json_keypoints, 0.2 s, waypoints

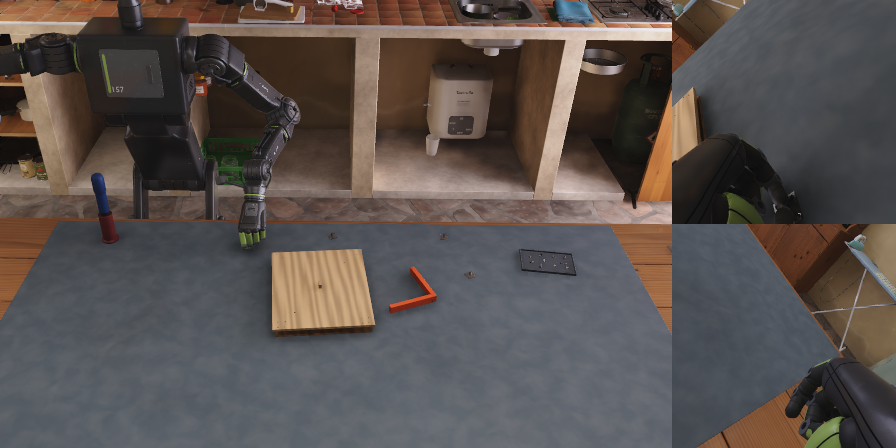R 498 -302 262, 2 2 -100, 87 50 2, 16, tips 17 25 107, 17 68 108, 7 44 74, -10 40 66, -21 39 59. L 324 323 0, 2 0 -100, -100 7 -2, 0, tips 17 -38 105, 19 -56 107, 7 -44 66, -10 -42 58, -21 -41 53. Base. Camera 1928 571 1201, -82 0 -57, 0 100 1
{"right": {"points": [495.4, -303.6, 381.9, 481.9, -310.8, 261.5, 513.2, -292.7, 262.3], "thumb": [17.5, 24.9, 106.7], "index": [17.1, 68.4, 107.6], "middle": [6.6, 43.7, 73.7], "ring": [-9.7, 40.2, 65.8], "little": [-20.8, 39.3, 59.4]}, "left": {"points": [321.7, 323.6, 119.5, 314.4, 323.8, -0.7, 334.3, 322.5, -0.3], "thumb": [17.4, -37.9, 105.2], "index": [18.7, -55.7, 106.9], "middle": [6.8, -44.2, 65.7], "ring": [-10.2, -41.6, 58.4], "little": [-21.3, -40.6, 53.3]}, "base": [0.0, 0.0, 0.000]}

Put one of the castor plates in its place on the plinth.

{"right": {"points": [495.7, -302.8, 382.0, 481.9, -310.8, 261.7, 513.5, -292.1, 262.4], "index": [17.2, 68.8, 107.1], "middle": [6.6, 43.7, 73.8], "ring": [-9.7, 40.3, 65.6], "little": [-21.2, 39.4, 58.9]}, "left": {"points": [321.5, 324.3, 147.7, 313.9, 324.5, 27.5, 334.3, 323.1, 28.0], "thumb": [17.6, -39.5, 104.6], "index": [18.7, -54.5, 106.6], "middle": [6.8, -44.3, 65.8], "ring": [-9.5, -41.0, 59.3], "little": [-20.8, -40.6, 53.3]}, "base": [-0.2, -0.3, 0.000]}
